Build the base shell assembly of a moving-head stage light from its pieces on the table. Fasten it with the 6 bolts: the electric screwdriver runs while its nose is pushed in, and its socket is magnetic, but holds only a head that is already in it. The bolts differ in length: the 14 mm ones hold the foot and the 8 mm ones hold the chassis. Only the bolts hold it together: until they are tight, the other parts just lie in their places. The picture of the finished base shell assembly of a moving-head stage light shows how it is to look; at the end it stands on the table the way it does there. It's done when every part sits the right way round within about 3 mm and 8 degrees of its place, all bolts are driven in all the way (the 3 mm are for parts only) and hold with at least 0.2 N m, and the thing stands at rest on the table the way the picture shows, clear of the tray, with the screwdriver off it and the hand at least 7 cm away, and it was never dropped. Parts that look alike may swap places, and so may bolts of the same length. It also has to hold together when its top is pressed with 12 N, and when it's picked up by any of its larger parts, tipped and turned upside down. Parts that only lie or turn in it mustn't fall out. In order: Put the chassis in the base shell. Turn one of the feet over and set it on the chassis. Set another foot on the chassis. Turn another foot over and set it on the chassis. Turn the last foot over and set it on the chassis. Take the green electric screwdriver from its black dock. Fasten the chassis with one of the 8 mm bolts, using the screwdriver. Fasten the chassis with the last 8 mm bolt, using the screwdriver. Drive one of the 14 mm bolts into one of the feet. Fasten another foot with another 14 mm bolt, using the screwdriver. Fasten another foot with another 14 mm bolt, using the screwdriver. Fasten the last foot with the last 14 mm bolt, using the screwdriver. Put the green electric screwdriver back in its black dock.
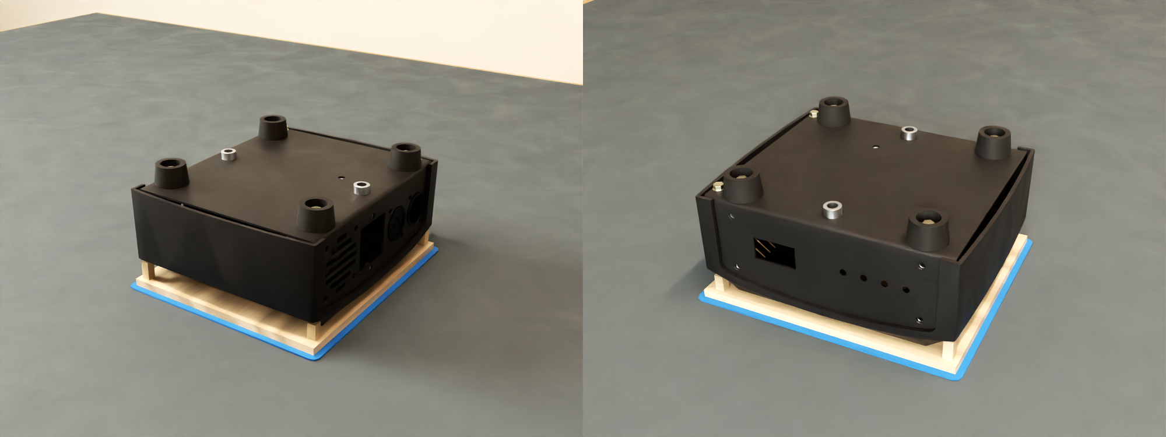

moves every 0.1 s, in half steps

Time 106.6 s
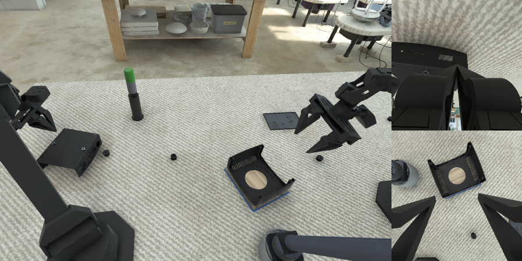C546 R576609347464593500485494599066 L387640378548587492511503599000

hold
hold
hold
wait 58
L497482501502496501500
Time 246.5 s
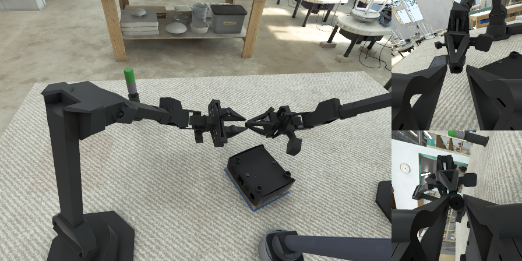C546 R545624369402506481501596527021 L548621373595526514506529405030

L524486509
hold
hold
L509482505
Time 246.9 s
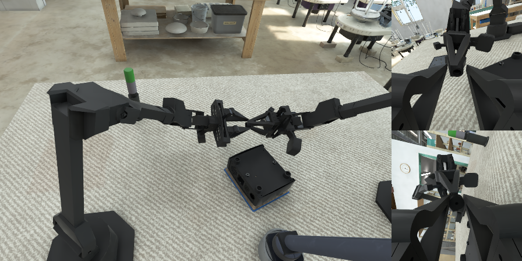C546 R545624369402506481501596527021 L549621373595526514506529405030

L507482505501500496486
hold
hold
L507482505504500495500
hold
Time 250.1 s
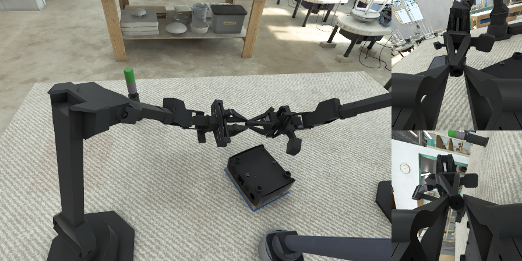C546 R545624369402506481501596527021 L549622373595526515507529405020

R494482498502500505515
R494482498502500505511
hold
hold
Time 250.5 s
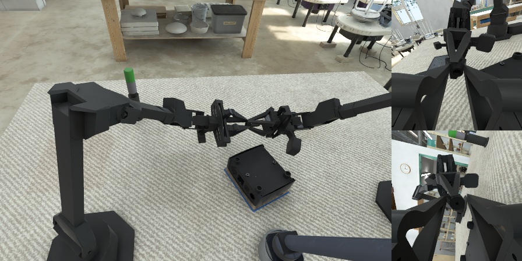C546 R545624369402506481500596527032 L549622373595526515507529405020

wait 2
R500480500 L504476501504500495500
R508472501504500506500 L496468499
R523468502504500506505 L491462496506502496500
R540468507505500504500 L483462493508504497500
R558464516506500502500 L481458495515508499500
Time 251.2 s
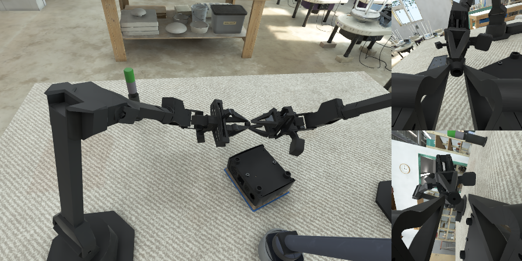C546 R549624369402507481501596526037 L548621372595527514505530405020

R577468528507502494500 L484458498524516505500
R592474538508502484505 L493468497533528515500
R604480551511504472500 L507482494542540525500
R609484562514504458507 L516492493550550530500
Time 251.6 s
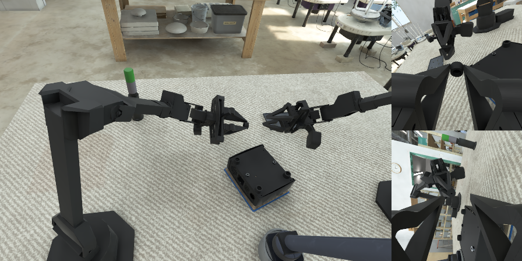C546 R561624374403516482510596527042 L547621371594534505490541409020

R608484574518504447500 L520500493555554536500
R599486582524504438508 L521506491554556538500
R586484589529504432500 L523500490556556539500
R571490592528502427507 L524498492556558537500
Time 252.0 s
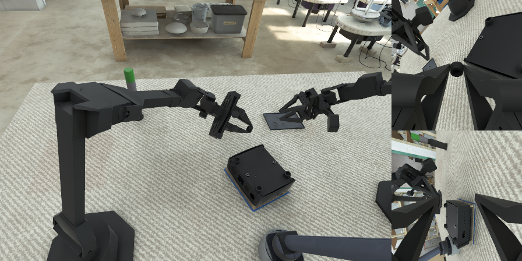C546 R579626387417554486548582531061 L550623369582556489451558435020

R557498591527500425500 L524496492558558538500
R547502589526498422503 L524496494558558538500
R541504587526498422500 L524494492558558538500
R539508582523498419500 L526494493556558537500
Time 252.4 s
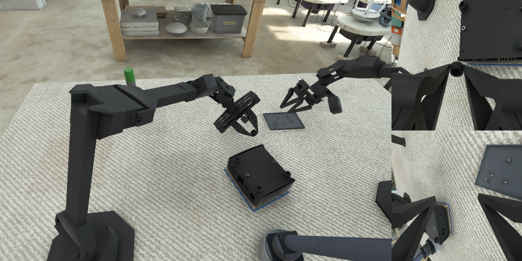C546 R588629400448585494578550536066 L553625368563577486423558474020

R541504582525498420500 L528492494556556537500
R544500579523498423500 L528492494556556537500
R543496572521498431500 L529490492556556537500
R536494561516500442500 L530490490556556537500
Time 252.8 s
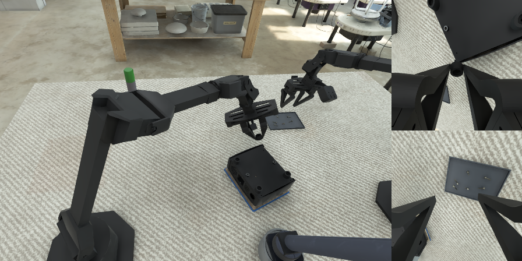C546 R594631410484599502591514539066 L556627366543590492411544511020

R528490545514500458500 L530488490557556535500
R516488530510500474500 L529490492555556534500
R506486517 L529490492553552534500
L526498495547544529500
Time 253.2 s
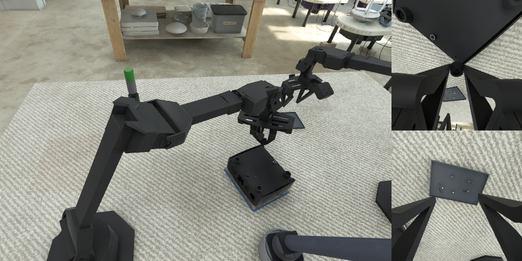C546 R598632415504600506592494540066 L560628364523597509414516548020

L519506495536536523500
L514510497526524516500
R493486506 L507508503516514508500
L507500505
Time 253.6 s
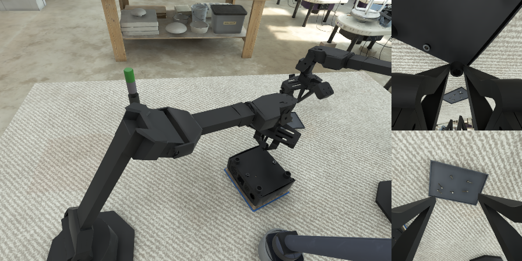C546 R599632416505600506592493540066 L562632362513597522422496563020

hold
L503494503
hold
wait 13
L502494501
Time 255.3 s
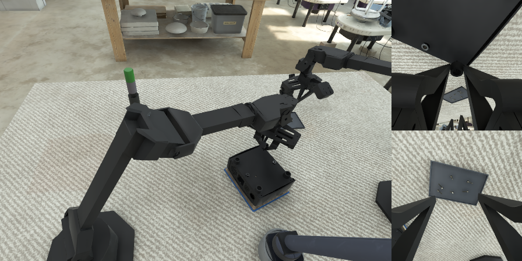C546 R598632416505600506592493540066 L562633363513596523423496563020

L502500501503500497500
L502506501
L504508501
L504504500
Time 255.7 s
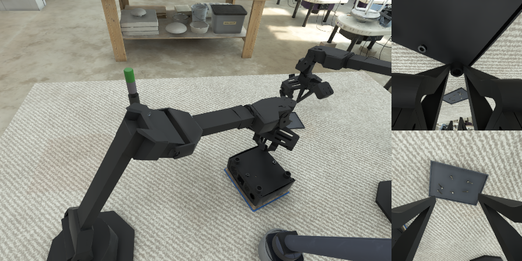C546 R598632416505600506592493540066 L562635363513596523423495563020

L504504500
hold
hold
hold
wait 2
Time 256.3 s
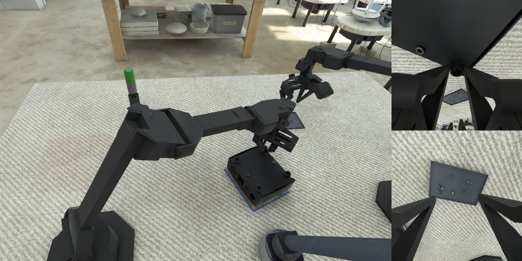C546 R598632416505600506592493540066 L562636363513596524423495563020

hold
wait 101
R497488503504498501496 L503492499501500496514
R496494500502492501500 L503492499501500496509
R494502498502482501487
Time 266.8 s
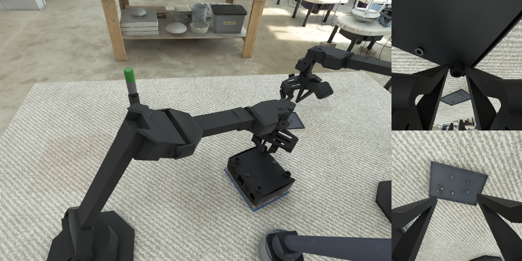C546 R598632416505600506591493540062 L562637363514596524423495563029

R492512493499462502500
R489520489499446502483 L504482500
R487524489499430502500 L508458501503500493500
R486526486500422500484 L509432504506500490500
